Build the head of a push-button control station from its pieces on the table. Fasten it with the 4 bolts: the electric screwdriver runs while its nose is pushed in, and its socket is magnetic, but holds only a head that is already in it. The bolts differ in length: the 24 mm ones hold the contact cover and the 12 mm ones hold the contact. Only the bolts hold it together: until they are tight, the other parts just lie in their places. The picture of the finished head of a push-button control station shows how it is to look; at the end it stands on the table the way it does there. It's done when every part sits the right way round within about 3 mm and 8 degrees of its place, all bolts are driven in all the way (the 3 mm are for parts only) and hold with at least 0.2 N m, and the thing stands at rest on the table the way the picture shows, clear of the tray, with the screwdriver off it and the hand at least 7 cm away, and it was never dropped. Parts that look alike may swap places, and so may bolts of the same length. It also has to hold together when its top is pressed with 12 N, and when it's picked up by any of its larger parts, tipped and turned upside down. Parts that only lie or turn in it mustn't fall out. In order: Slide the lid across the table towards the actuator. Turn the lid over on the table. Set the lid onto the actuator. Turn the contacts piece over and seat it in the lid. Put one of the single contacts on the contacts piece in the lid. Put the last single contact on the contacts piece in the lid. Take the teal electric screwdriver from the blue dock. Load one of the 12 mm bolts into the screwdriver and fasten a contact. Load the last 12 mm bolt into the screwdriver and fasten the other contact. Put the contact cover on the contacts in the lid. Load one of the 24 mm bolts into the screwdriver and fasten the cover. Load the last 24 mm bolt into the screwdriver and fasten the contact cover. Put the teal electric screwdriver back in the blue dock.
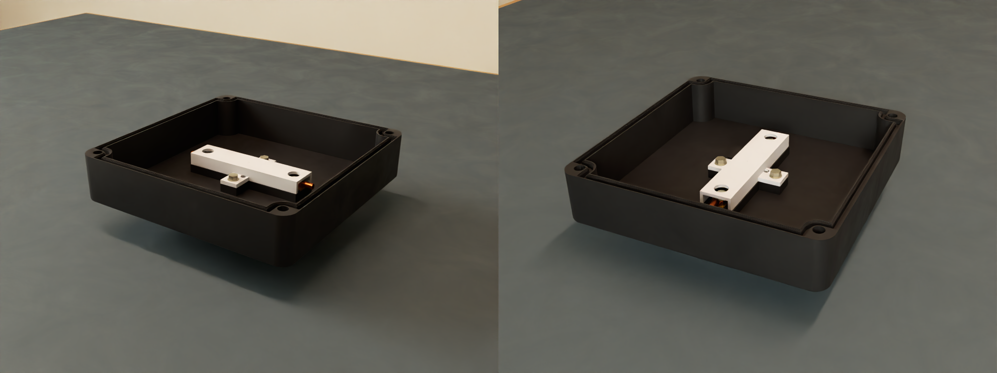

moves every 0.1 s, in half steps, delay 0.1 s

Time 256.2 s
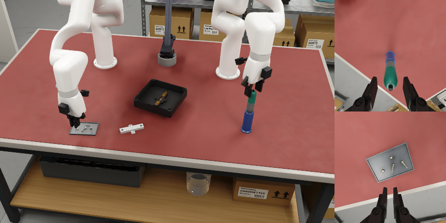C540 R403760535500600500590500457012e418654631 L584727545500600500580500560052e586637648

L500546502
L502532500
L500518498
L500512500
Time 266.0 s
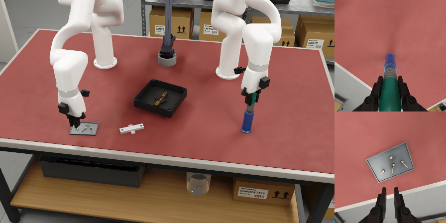C540 R403760535499600499589501454015e418653631 L584737545500600500580500560030e582637645

R491504513493528509500
R492504517491538511500
R484506520487544511500 L500500500
R488508519487544511500
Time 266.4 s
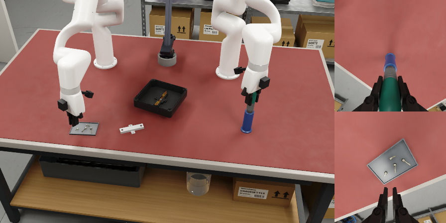C540 R400760538492599494575502434009e422651634 L584737545500600500580500560030e582637645

R490510517489538509500
R493508511491528507500
R493510509494520505500
R499508506496510502500
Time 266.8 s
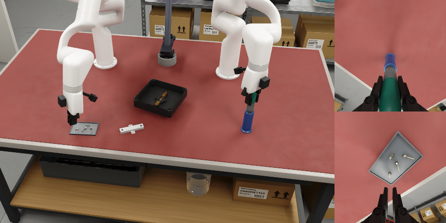C540 R398762541484598489556500417009e425649637 L584737545500600500580500560030e582637645

R498506502498504502500
hold
R504502500
hold
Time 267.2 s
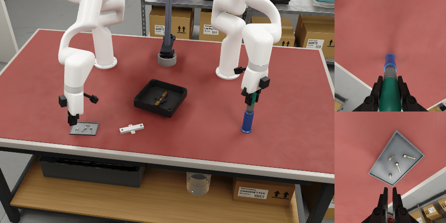C540 R398763542483598489553500415009e425650637 L584737545500600500580500560030e582637645

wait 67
R500502500
R500510500
R500520500
R500532500500498500500
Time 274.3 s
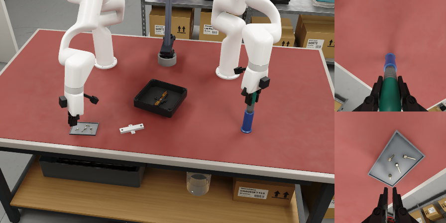C540 R398765542483598489553500415009e426650637 L584737545500600500580500560030e582637645

R498536500
R498534500
R500526500
R502516498
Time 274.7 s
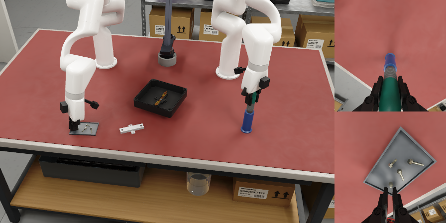C540 R398772542483598489554500416009e426653633 L584737545500600500580500560030e582637645

R498510500
hold
R498504502500500500491
hold
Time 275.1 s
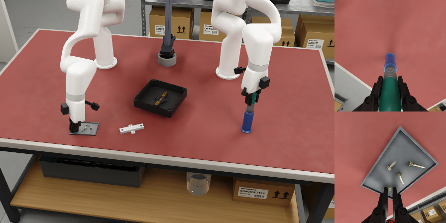C540 R398773542483598488554499416009e426654632 L584737545500600500580500560030e582637645

hold
hold
R500498500
hold
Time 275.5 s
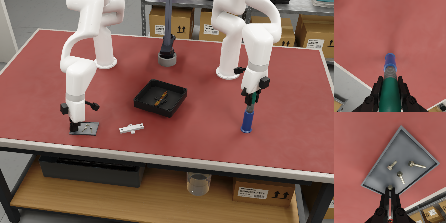C540 R398773542483598488554499416003e426654632 L584737545500600500580500560030e582637645

hold
R500504500
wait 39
L500498500
R500498500 L500492500
R500490502 L500484500
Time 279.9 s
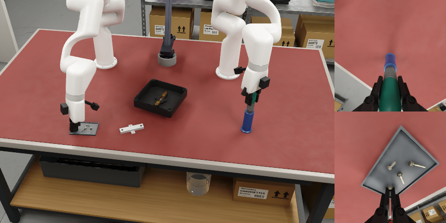C540 R398773542483598488554499416003e426654632 L584737545500600500580500560030e582637645

R505476506502500496500 L500472498
R511466509503502490500 L500460498
R522462522508504479500e484478528 L500442498
R538460537511506469500 L502430498e526502520
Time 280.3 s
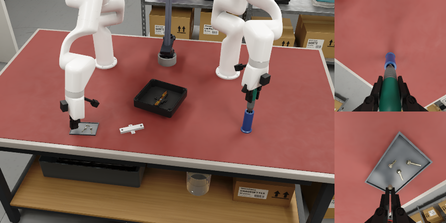C540 R399769543486598489553498415003e424651635 L584732545500600500580500559030e584637647

R551466550516508458500 L500424500
R562474561521510448500 L500422500
R571476568523512442500 L496422500
R573474570525512439500 L492426503
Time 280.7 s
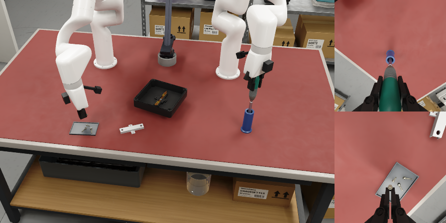C540 R409762553514599500547493412003e419646641 L584716545499600500580501560030e589637651

R575474571526510437500 L478438506500498500500
R575472571528510437500 L465450509
R575472569530508439500 L445466517502496498500
R575476569530508439500 L430474521
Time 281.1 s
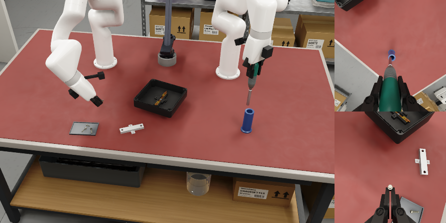C540 R425756568555582514536492407003e414644644 L580703546499600499580501561030e590637653

R572478562527506447500 L414484526500494500500
R565480554522506456500 L408492531500492502500
R556486543517504466500 L406494531500494500500
R545492532514502477500 L412494528500494500500
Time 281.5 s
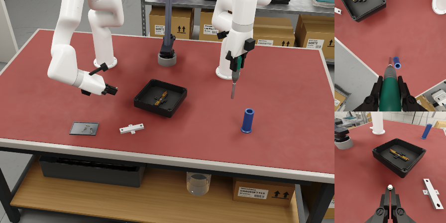C540 R440751581582553524529497404003e411646642 L563699552500600500577501564030e591637655

R532494517 L412494526500494500500
R519500510 L406494529500494502500
L400494531500494500500
L406494529500494500500
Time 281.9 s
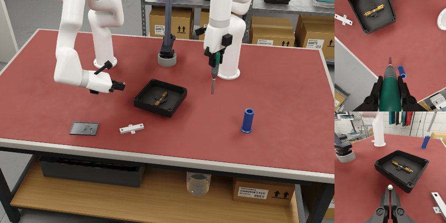C540 R447750586587543526528500404003e411646641 L543698558500600500574500567030e589637654

L402494531502494500500
L404494531500494500500
L408492529498494502500
L412494526500494502500
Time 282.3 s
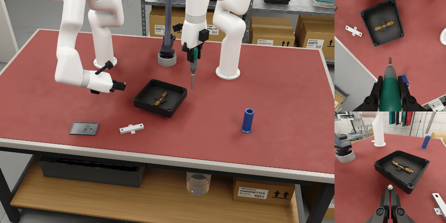C540 R448750586587543526528500404003e411646641 L522697565500600500570500571030e583636652

L412494526500494500500
L404494531500494500500
L403494533500494500500
L404492531500492500500
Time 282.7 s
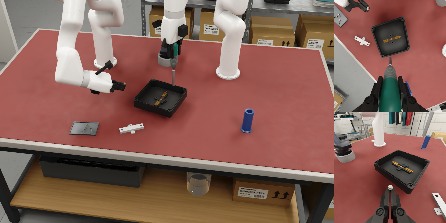C540 R448750586587543526528500404003e411646641 L503696571500600500567500574030e575636648

L410494528500492500500
L412494526500494502500
L408496529500494502500
L406494531500494500500
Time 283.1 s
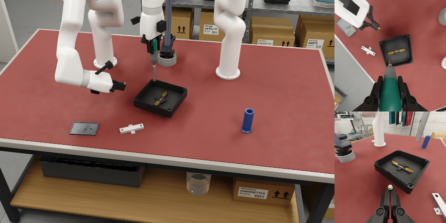C540 R448750586587543526528500404003e411646641 L482695577500600500563500578030e565638644

L406496531500494500500
R500500500500500498500 L412494526498494500500e435524488
L422502523500494500500
R500500500 L434512524500496500500
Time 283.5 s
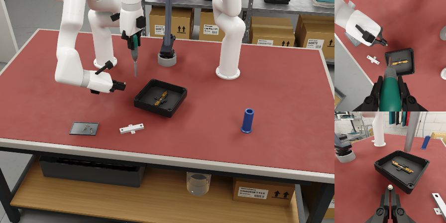C540 R448750586587542526528500404003e411646641 L463694583500600500559500581030e551642640

L457518512
L471516509500498502500
L486516503
L494514501
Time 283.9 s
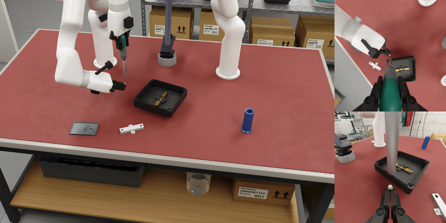C540 R448750586587542526528500404003e411646641 L452697587500600500557500582030e543646639

hold
L502502500
hold
hold
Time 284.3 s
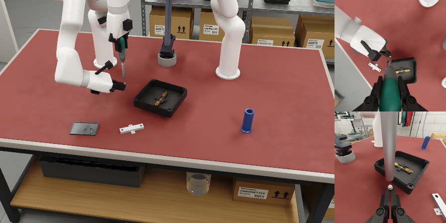C540 R448750586587542526528500404003e411646641 L451699587500600500557500582030e543646639

hold
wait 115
L500502500
L500508500
L500516500
